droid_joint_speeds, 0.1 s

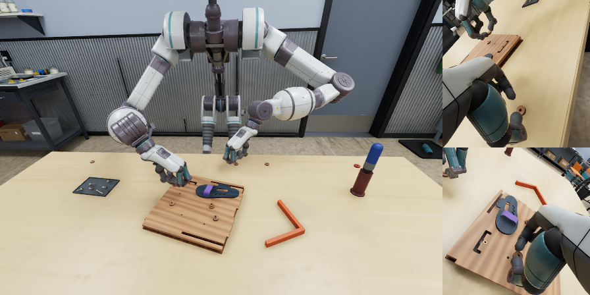R joints 59 30 -34 96 67 -79 -39, 706 -99 63, 0 -1 -100, 27 96 -1, 4, tips 24 39 134, 27 73 136, 9 55 81. L joints 53 59 -61 132 36 -54 25, 487 121 21, 0 0 -100, -71 71 0, 16, tips 24 -33 133, 26 -83 135, 9 -55 93. Torso joints 466. Base. Camera 1232 127 550, -85 -9 -52, -8 100 -3

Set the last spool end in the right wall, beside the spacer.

[-0.04, -0.04, -0.03, -0.12, -0.03, 0.09, -0.10, 1.00, 0.000, 0.000, 0.000, 0.000, 0.000, 0.000, 0.000, 0.000, 0.000, 0.01, 0.00, -0.01, -0.04, 0.04, 0.04, -0.03, 0.87, 0.000, 0.000, 0.000, 0.000, 0.000, 0.000, 0.000, 0.000, 0.000, 0.000, 0.000, 0.000, 0.00]
